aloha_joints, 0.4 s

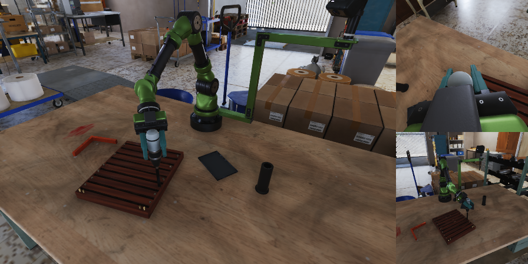R joints 7 20 5 108 66 42 -118, 518 111 199, 57 57 -59, 71 -71 0, 41. Camera 871 459 586, -72 -42 -54, -51 86 1
[0.114, 0.353, 0.092, 1.887, 1.154, 0.727, -2.060, 0.44]

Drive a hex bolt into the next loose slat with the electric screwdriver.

[0.118, 0.361, 0.097, 1.894, 1.177, 0.724, -2.083, 0.34]
